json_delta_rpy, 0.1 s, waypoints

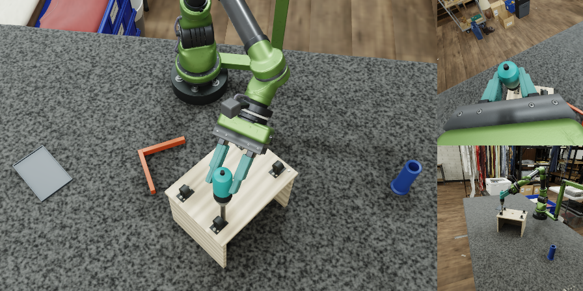R 503 138 349, 76 -28 -58, -35 -94 0, 37. Camera 894 192 1108, -52 -8 -85, -13 99 -1

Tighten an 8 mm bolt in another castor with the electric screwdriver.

{"arm": {"position": {"x": 0.2, "y": 0.5, "z": -5.0}, "rotation": {"roll": 0.3, "pitch": 0.1, "yaw": 0.0}, "grip": 0.29}}
